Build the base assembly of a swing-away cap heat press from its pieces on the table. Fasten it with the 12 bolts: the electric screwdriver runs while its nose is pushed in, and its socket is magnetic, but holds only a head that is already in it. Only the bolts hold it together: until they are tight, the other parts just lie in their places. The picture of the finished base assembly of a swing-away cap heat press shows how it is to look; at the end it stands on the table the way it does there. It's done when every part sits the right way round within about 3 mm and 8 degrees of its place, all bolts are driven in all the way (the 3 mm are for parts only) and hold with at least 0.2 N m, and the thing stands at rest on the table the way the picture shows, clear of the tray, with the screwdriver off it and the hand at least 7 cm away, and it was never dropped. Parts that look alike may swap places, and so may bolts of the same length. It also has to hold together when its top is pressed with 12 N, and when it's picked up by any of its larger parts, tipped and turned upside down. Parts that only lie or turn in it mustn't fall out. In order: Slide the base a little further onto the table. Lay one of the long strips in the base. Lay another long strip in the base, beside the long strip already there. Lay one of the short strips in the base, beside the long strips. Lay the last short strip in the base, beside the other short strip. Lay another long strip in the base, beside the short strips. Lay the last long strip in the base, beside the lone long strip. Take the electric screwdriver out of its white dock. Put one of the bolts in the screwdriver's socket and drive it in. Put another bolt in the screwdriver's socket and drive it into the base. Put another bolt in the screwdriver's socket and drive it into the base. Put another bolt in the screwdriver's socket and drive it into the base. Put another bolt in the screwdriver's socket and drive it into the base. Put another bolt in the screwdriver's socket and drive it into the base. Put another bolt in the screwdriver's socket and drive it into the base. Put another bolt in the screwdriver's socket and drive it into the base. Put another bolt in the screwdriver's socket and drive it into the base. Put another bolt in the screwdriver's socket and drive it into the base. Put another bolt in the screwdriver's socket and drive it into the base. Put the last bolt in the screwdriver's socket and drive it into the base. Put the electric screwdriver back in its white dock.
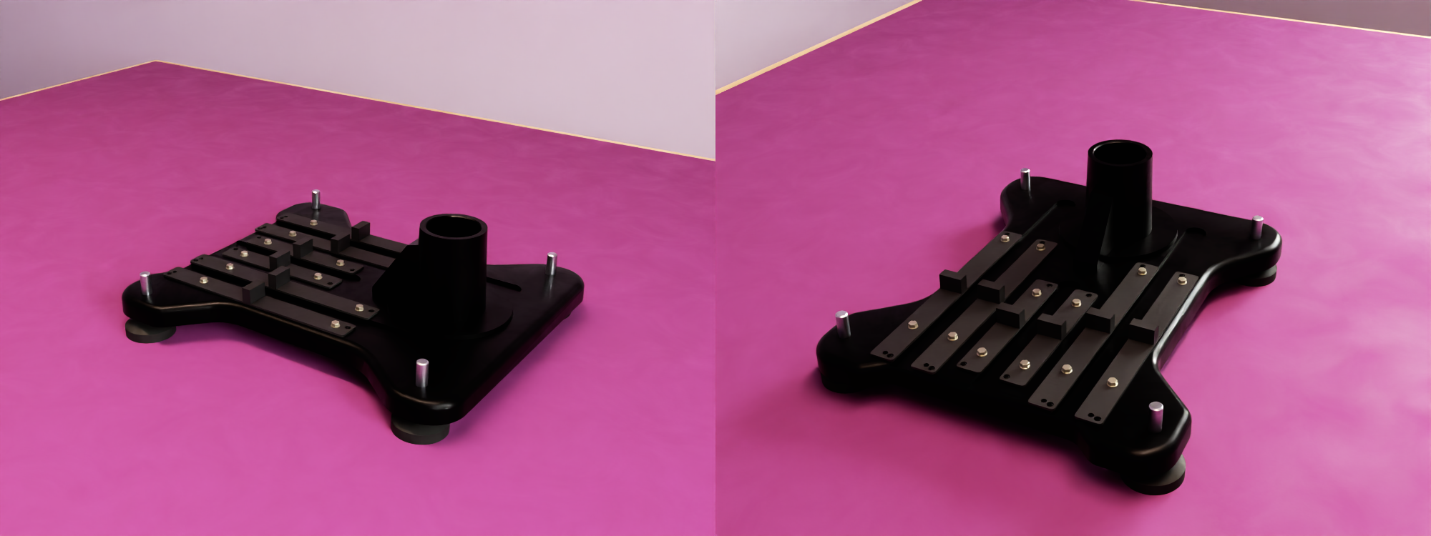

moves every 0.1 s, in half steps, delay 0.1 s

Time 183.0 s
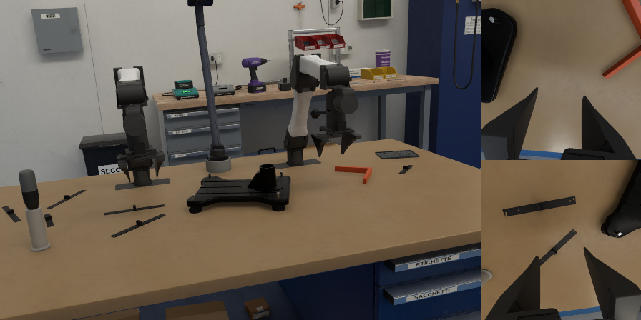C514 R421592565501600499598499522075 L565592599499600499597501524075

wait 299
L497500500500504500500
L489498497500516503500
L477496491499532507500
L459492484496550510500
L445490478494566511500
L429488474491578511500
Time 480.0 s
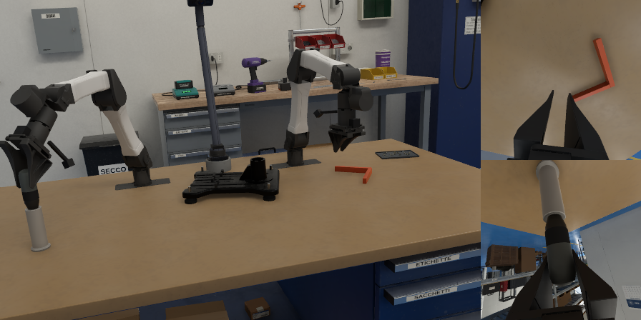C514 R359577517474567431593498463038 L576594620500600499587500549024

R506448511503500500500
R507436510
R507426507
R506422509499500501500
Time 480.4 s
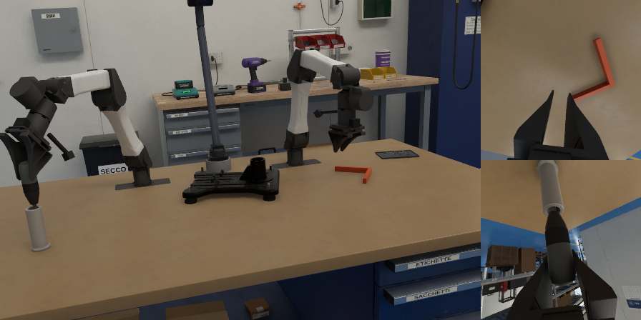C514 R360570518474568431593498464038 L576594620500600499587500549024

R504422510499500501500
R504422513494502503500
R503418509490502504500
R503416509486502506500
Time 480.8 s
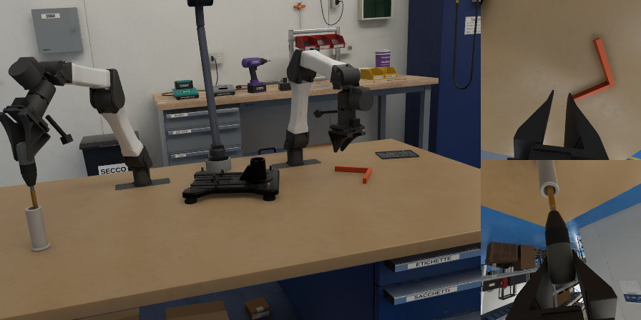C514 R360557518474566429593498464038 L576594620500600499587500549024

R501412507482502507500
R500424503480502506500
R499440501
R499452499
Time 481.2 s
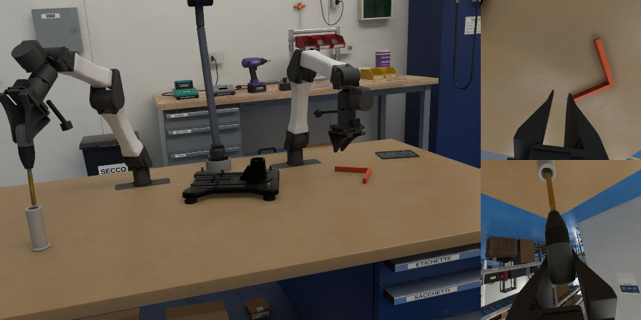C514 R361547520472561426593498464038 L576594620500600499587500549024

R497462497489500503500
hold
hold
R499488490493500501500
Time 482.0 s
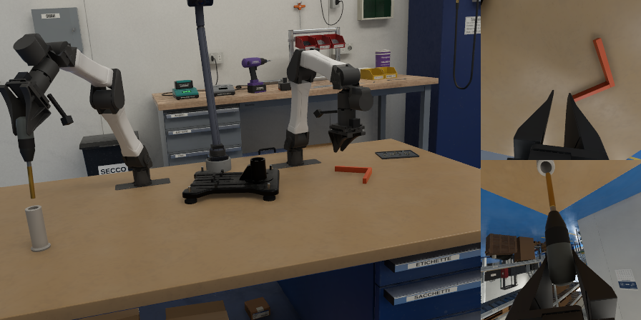C514 R361545521472560425593498464038 L576594620500600499587500549024

hold
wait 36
R502476487489498503500 L499500493497502500506
R517472483487488504500 L490502473487514504500
R541468479487474507500 L479506448473526510500
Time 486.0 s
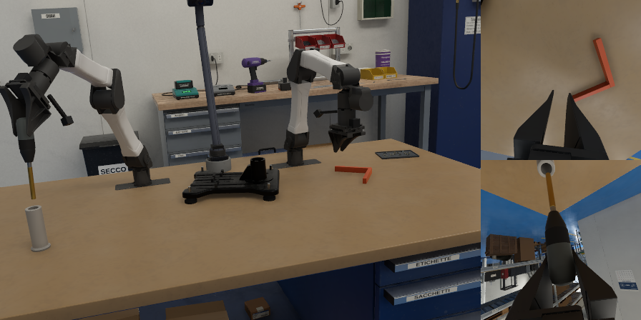C514 R361545521473561425593498464038 L576594620500600499587501549030

R575462477486460508500 L467506418459542515500
R606458474484446510500 L454506396448556518506
R632458477484436510500 L441500384439564518500
R644460481483430508500 L430496381436570518506
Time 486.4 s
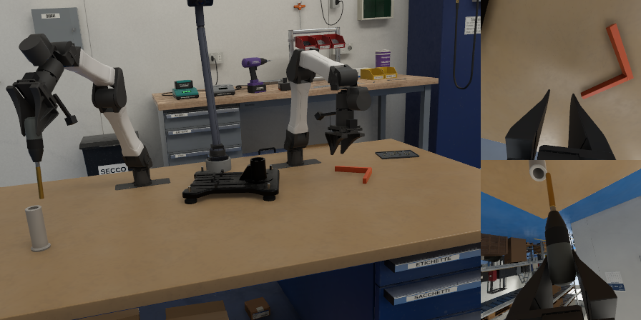C514 R371545520484561422598499479038 L572596611493599486594512533036

R649462491483428508500 L423490382433572515500
R647460501480428508500 L420484385435572514500
R644456510480428508500 L417478393433572512500
R641454515479428507500 L416472398433570512506
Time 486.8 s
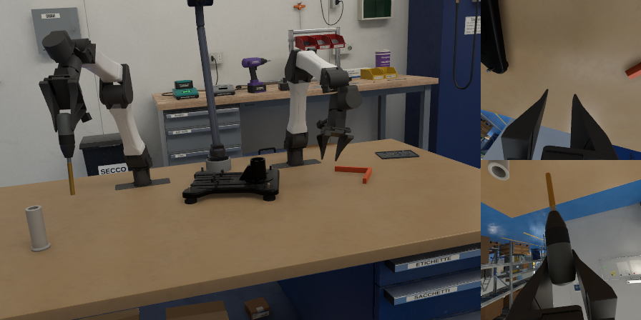C514 R393544522508560421599501511038 L561595597477591465597523497042

R638454521477428505500 L412466407433570512500
R638460532476428504500 L407462412433570509500
R638464541476428504500 L403456419433570509500
R640466545475428503500 L400452427432570508506
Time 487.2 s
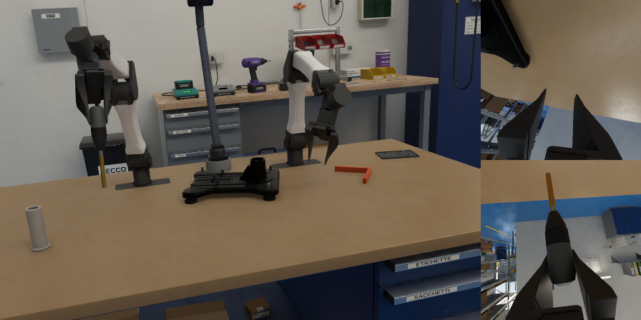C514 R413541527532558425591503542038 L548592586459578452589523461048

R637462542469428500500 L397450436431570509500
R637464539465426498500 L396446443431568509500
R638474529463426497500 L396442451429568508500
R643486519459426495500 L394436458428566509500
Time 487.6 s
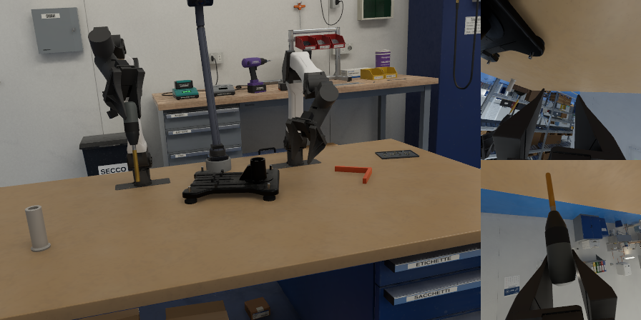C514 R432541536555555437573506568038 L534588579441562449572512431054

R646500517460428494500 L394432467428566509500
R647508521460430491500 L394430475428564509500
R644510524460430488500 L397430481431560509500
R641510529461430486500 L403438487438554508500
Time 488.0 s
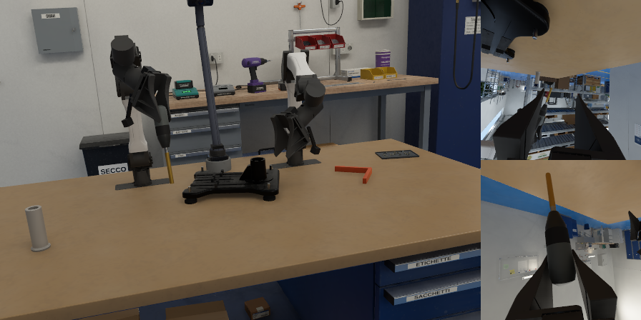C514 R451548542573551454548511587038 L519581575424545453548491413054

R635508538459430484500 L412454488452542508500
R631510548459430481500 L425474490466530505500
R628512556461432480500 L448494493483518503500
R623512565461432477500 L469506494493508501500
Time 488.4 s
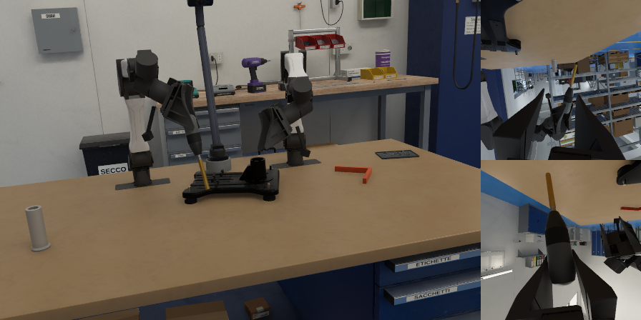C514 R470556549586545474520517597038 L506575574414533462531474408054

R617510573462434476500 L484508496499502501500
R607510577465436473500
R593508580469442474500
R577504576473448476500
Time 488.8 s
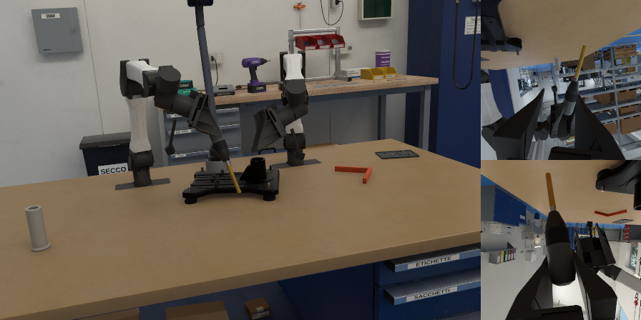C514 R486565563592538500491524597038 L504576574413533463529473408054

R562500566476458479500
R549496550482468481500
R537492534485478484500
R527486519487486487500
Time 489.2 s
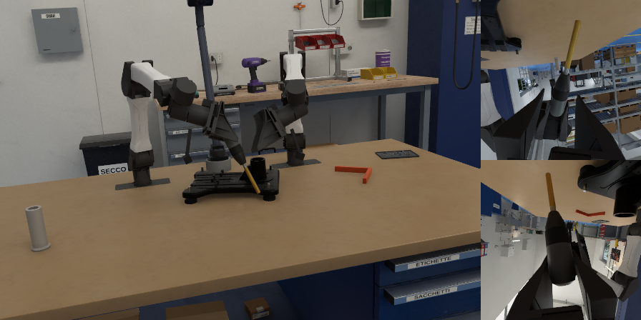C514 R493570572593535513477526594038 L504576574413533463529473408054

R518480507
hold
hold
hold
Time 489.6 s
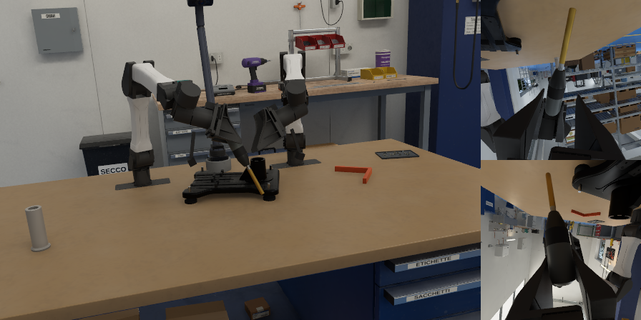C514 R494571574593535514476526593038 L504576574413533463529473408054

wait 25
L496500493500498500500
L490500487499496501500
L480502483
L469504480499494501500
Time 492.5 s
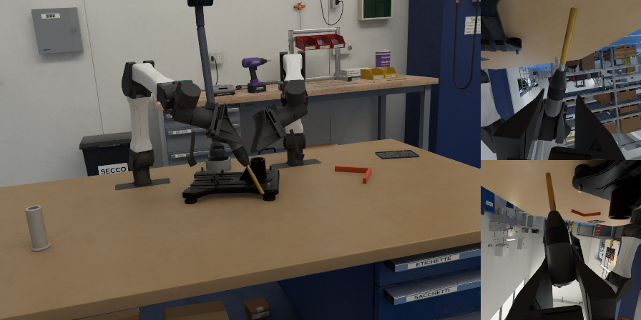C514 R494571574593535514476526593038 L502577574413532463529473408054

L461508480
L456508478499496501500
L459510478
L463510480499498501500
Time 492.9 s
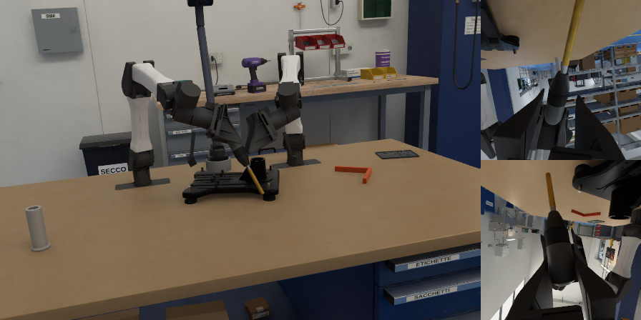C514 R494571574593535514476526593038 L495579572413532463529474408054

L473506481
L483504486499500501500
hold
hold
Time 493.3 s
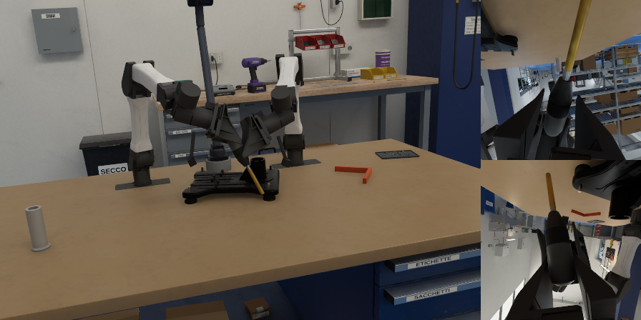C514 R494571574593535514476526593038 L492580571412532464529474408054

L497498494
hold
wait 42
L499498496500498500460
L499498496500498500460
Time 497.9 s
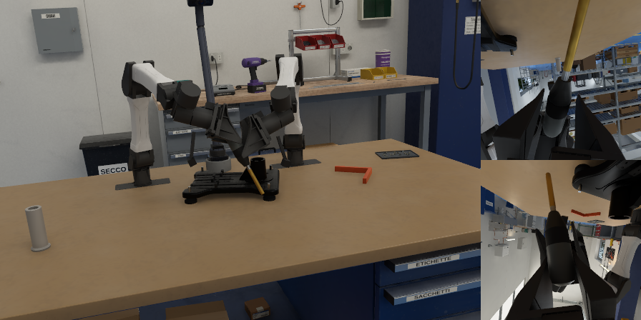C514 R494571574593535514476526593038 L492580571412532464529474408054

L499498496500498500460
L500498494497498500490
L500498494497498500490
L500498494497498500490
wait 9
R510476499490494490520 L500494494497500500500
R506490500494496494500 L499482493493502501500
R504502501499498499500 L497472491489502503500
R501504501500500500500 L496470493
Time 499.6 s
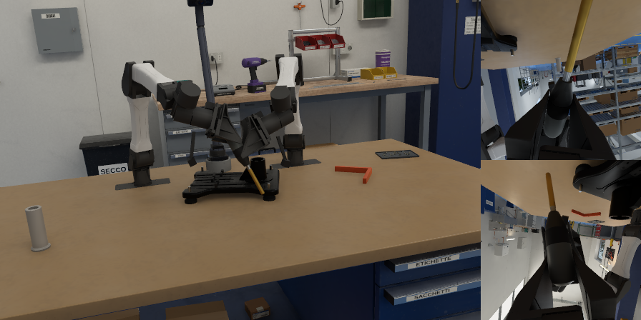C514 R494571574593535514476527593038 L492580571412532464529474408038

L494472494487504504500
hold
hold
hold
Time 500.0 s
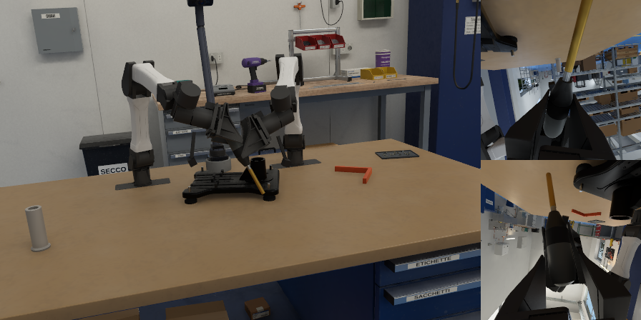C514 R494571574593535514476527593058 L493579571412532464529474408038

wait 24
R500502500500500503500
R493514499500504511500
R484526496498508521500
R473536493495514535500
R466538491493518547500
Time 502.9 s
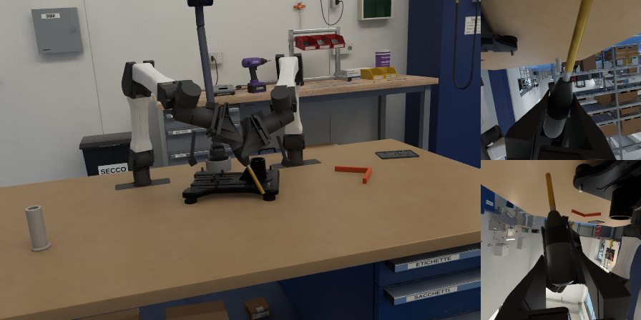C514 R494571574592538513476527593058 L493579571412532464529474408038

R462538490493522555500
R459536493491522559500
R460530494491522559500
R463522497491520557500
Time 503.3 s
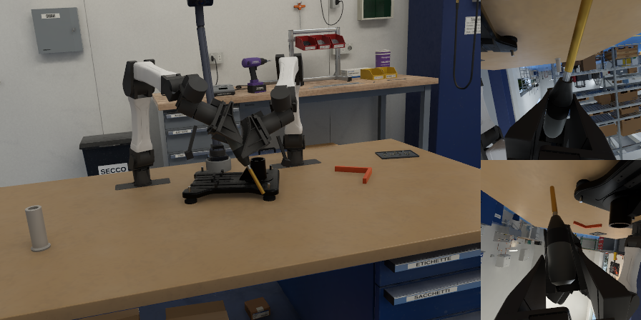C514 R493572573584553505477528593058 L493579571413532464529474408038

R472514500493518547500
R482508501495512535500
R493504504497508523500
R501500504500504511500
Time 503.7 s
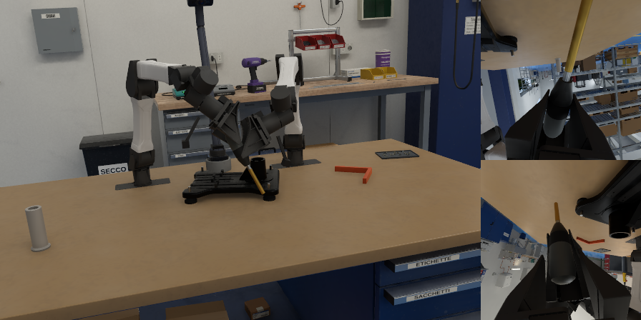C514 R491572572572569496478528593058 L493579571413532464529474408038

R501500504501502507500
hold
R499502501
hold
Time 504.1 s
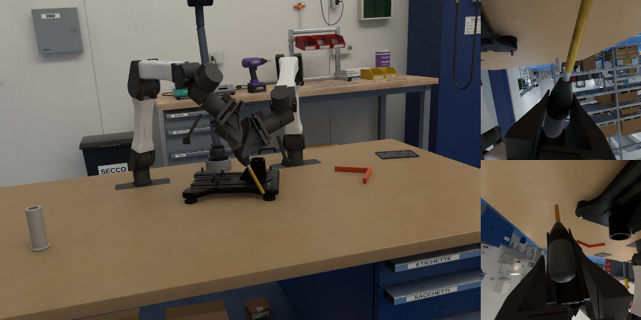C514 R492571573571570496477529593058 L493579571413532464529474408038

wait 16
L493474493
hold
hold
hold
R499502499501502499500
R500500497501502496500
R499502496
R500500497
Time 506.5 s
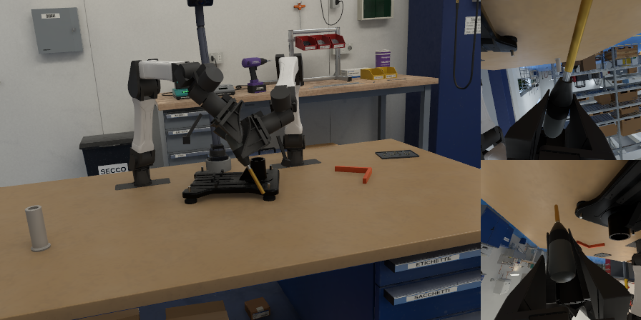C514 R491572573571571496478528593058 L493579571413532464529474408038

R501496499
hold
hold
hold
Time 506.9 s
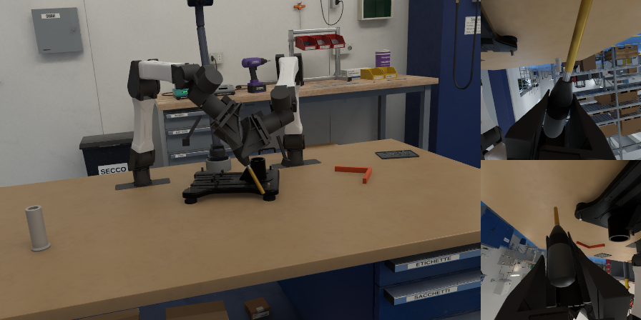C514 R491573572571570496478528594058 L493579571413532464529474408038

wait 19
R504492499500500494500
hold
R506490500
hold
R504492501
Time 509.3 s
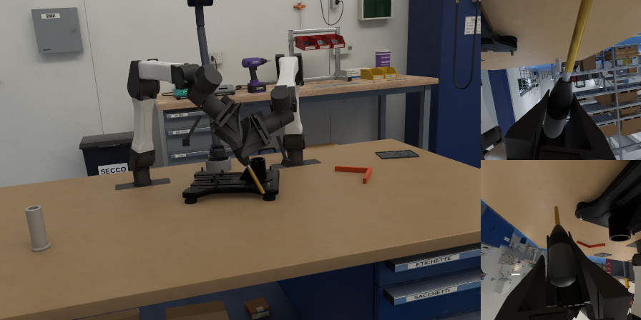C514 R491572572572569496478528593058 L493579571413532464529474408038

hold
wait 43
R504494501500500497460
R504494501500500497460
R504494501500500497460
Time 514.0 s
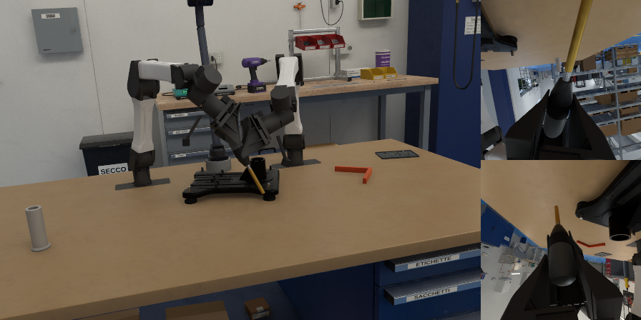C514 R491572572572569496478528593038 L493579571413532464529474408038

R503494500500500497490
R503494500500500497490
R503494500500500497490
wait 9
R504492499 L493474493489504503516
R510486496497500494500 L493482496491502503500
R514478492493498490500 L496490501496502501500
R517476489 L496494504499502501500
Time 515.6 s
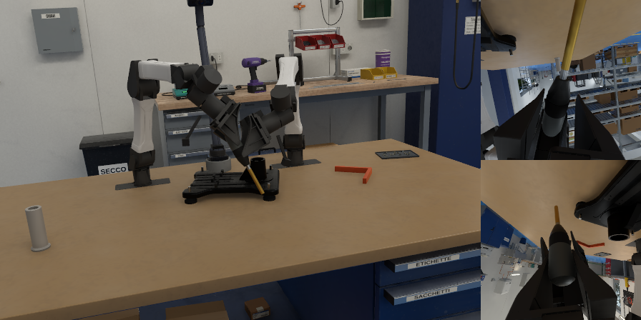C514 R491572572572569496478528594038 L492579571412532464528473408054

L496496504
L503498509500504500500
L511500514503504500500
L524498521
L531494529503506500500
L538490533
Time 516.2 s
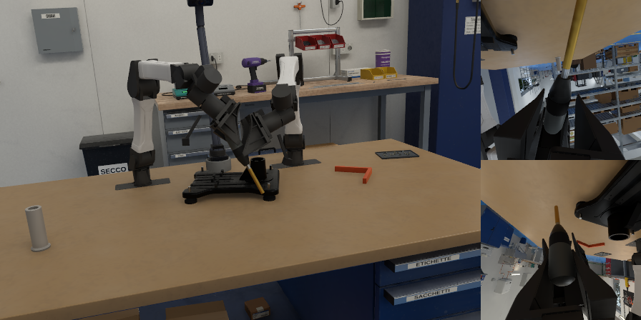C514 R491572572572569496478528594037 L496578572413532464529473408054

L539486531
L537486526500502500500
L528488517
L518494513500500500500
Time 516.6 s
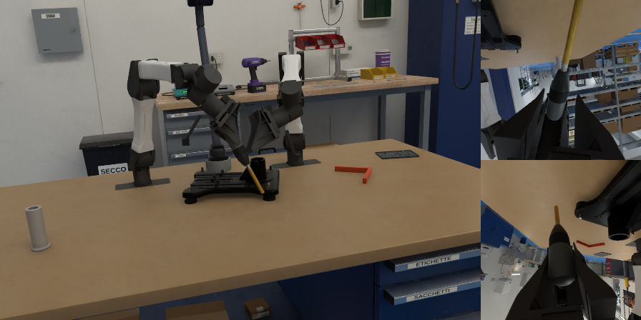C514 R491572572572569496478528594037 L502576574413532463529473408054

hold
hold
L500500506
hold
hold
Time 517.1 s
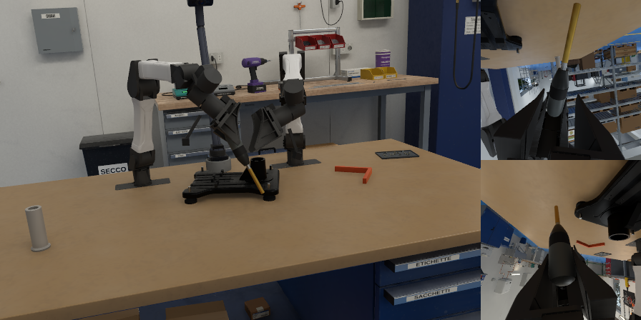C514 R491572572572569496478528594037 L502576575413532463529473408054

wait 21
L510506499506496500500
L526514492511488497494
L552520482518476496500
L578526471527464496500
L605532467533454496500
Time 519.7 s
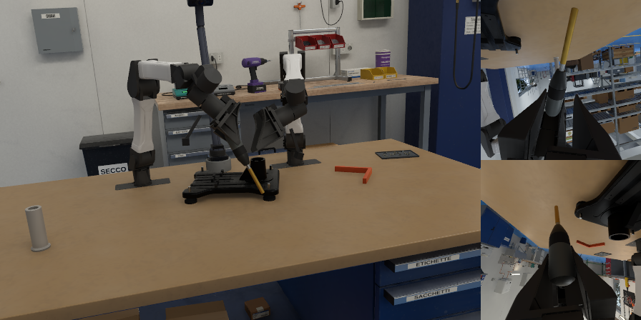C514 R491572572572569496478528594037 L508577572416534458535476410048

L625536467535448496494
L636534470537446497500
L642532473537444497500
L643532477535444499500
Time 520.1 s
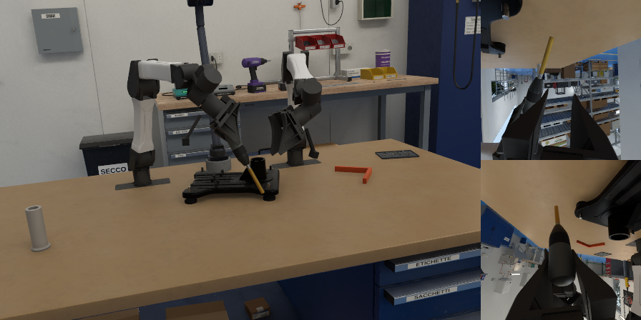C514 R491572572572569496478528594037 L524580567427541445554485417042

L644532484535444499494
L644534493535446502500
L647534498534446503500
L647534510535446505500
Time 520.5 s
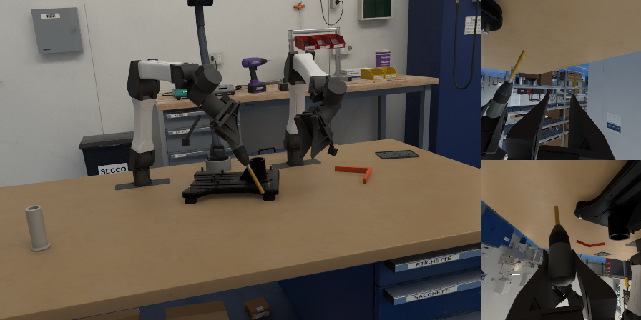C514 R491572572572569496478528594037 L549583563445550433576496435036

L646532522534446506494
L644532532534444506500
L641536541534444506500
L638536546532444507500
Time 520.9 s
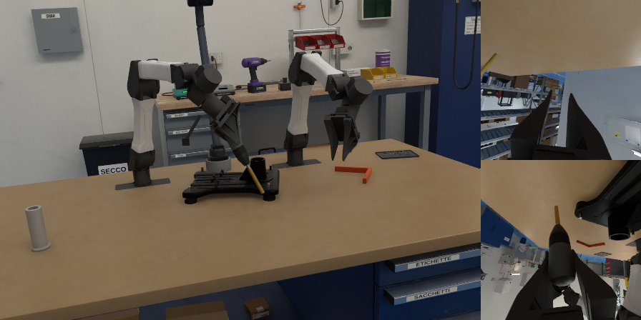C514 R491572572572569496478528594037 L568586564460557428589504454030

L633534552532444507494
L628532559531446509500
L627528566530444510500
L625528573531444512500
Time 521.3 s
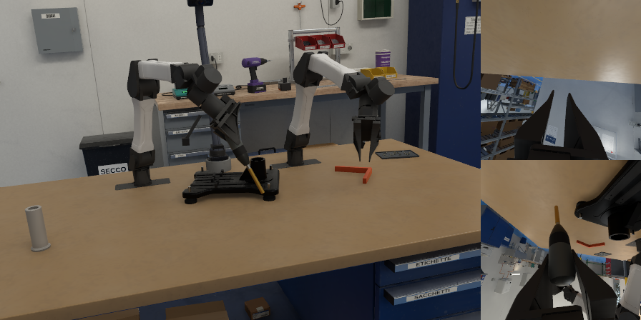C514 R491572572572569496478528594037 L591590572480566427598511483024

L621526580530444513494
L615524583530444513500
L608526587530444513500
L604526591528444514500
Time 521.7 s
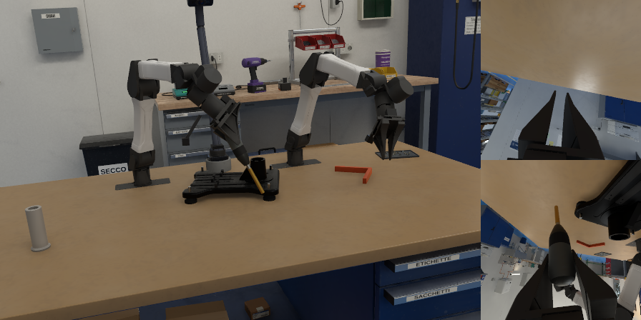C514 R491572572572569496478528594037 L610592582496573432598516511018

L603526596528444514494
L598524603528444514500
L593524611527444516500
L585524618527444516500
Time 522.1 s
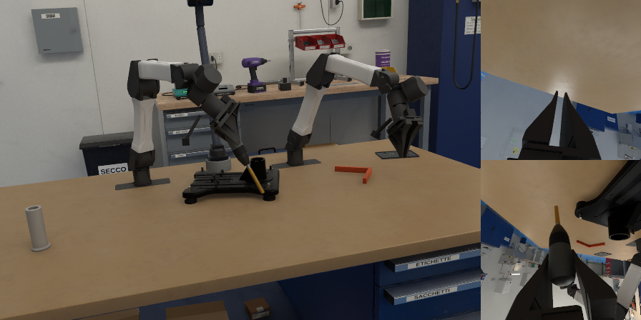C514 R491572572572569496478528594037 L625594593508579439592518535012

L581524622527444516500
L575522625525444517500
L570520628524444516500
L563518632525444517500
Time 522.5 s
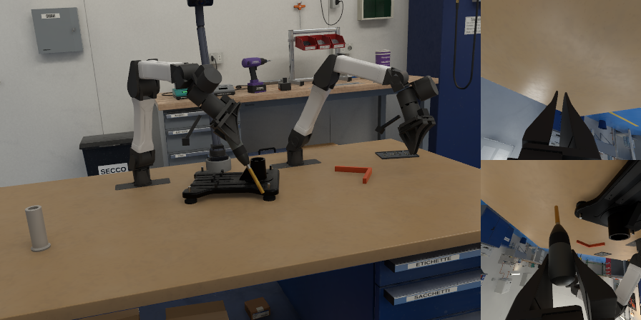C514 R491572572572569496478528594037 L639597610518585451578518560012

L554516635524444519500
L547514636524444519500
L536512639524444519500
L527514642522444520500
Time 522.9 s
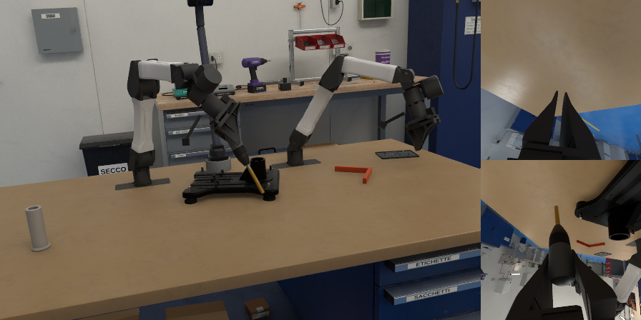C514 R491572572572569496478528594037 L649598629523591465558516580012

L520514646521444519500
L517516649521442519500
L513516644521444519500
L510514644521444519500
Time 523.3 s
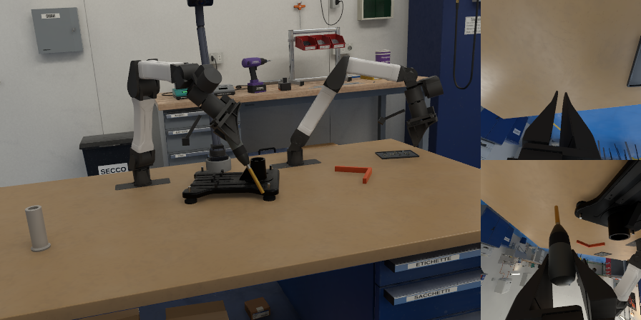C514 R491572572572569496478528594037 L654600650524595479533512593012

L503514646520444520500
L493512644520446520500
L489510640517448520500
L484508626514454517500
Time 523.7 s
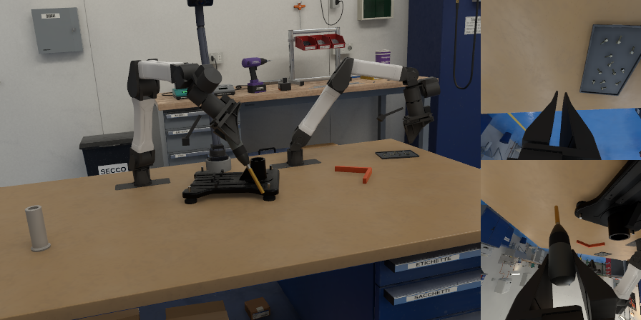C514 R491572572572569496478528594037 L657601672521597493507505600012

L484506609511460514500
L484504580508470511500
L490502552
L494502528
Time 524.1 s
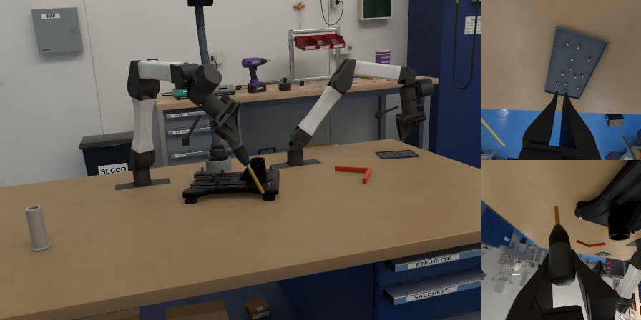C514 R491572572572569496478528594037 L656602689516599502487500599012

hold
hold
hold
L496502501500498500500
hold
